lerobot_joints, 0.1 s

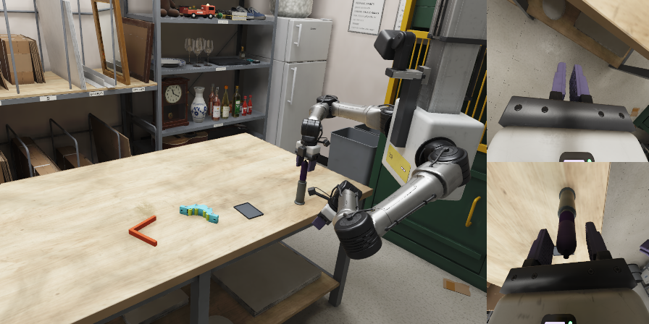R joints 80 61 -89 134 -99 87 -148, 370 -246 183, 0 0 -100, -65 76 0, 54. L joints 66 33 -104 135 28 -79 79, 352 55 81, 42 -24 -87, -50 -86 0, 11. Torso joints 314. Base. Camera 682 1291 834, -3 -92 -39, -100 0 7
{"right_j1.pos": 79.6, "right_j2.pos": 61.1, "right_j3.pos": -89.1, "right_j4.pos": 133.8, "right_j5.pos": -99.4, "right_j6.pos": 87.5, "right_j7.pos": -147.5, "right_grip.pos": 57, "left_j1.pos": 66.3, "left_j2.pos": 33.5, "left_j3.pos": -103.9, "left_j4.pos": 135.0, "left_j5.pos": 27.7, "left_j6.pos": -79.3, "left_j7.pos": 78.7, "left_grip.pos": 11, "t1.pos": 313.8, "forward.pos": 0.0, "left.pos": 0.0, "turn_left.pos": 0.0}

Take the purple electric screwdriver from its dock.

{"right_j1.pos": 78.2, "right_j2.pos": 61.0, "right_j3.pos": -89.9, "right_j4.pos": 133.2, "right_j5.pos": -101.2, "right_j6.pos": 86.5, "right_j7.pos": -147.9, "right_grip.pos": 42, "left_j1.pos": 66.2, "left_j2.pos": 33.5, "left_j3.pos": -103.9, "left_j4.pos": 135.0, "left_j5.pos": 27.7, "left_j6.pos": -79.3, "left_j7.pos": 78.7, "left_grip.pos": 11, "t1.pos": 313.8, "forward.pos": 0.0, "left.pos": 0.0, "turn_left.pos": 0.0}
